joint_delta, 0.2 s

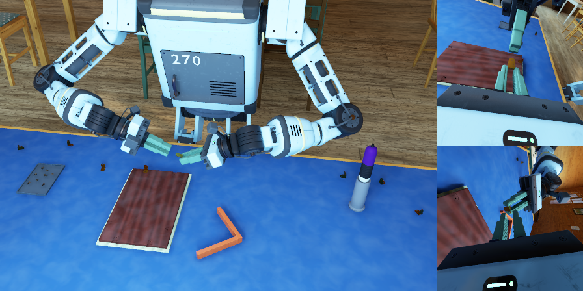R joints 45 51 -50 122 98 -44 36, 350 -65 156, 0 91 -41, 0 41 91, 13. L joints 47 39 -58 118 84 -42 -45, 350 -9 129, 0 -91 -42, -100 0 0, 13. Torso joints 459. Base. Camera 1293 247 878, -80 -13 -59, -16 99 0

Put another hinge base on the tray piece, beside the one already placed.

R504483489495479503513500 L500500500500500500500487 B500500500
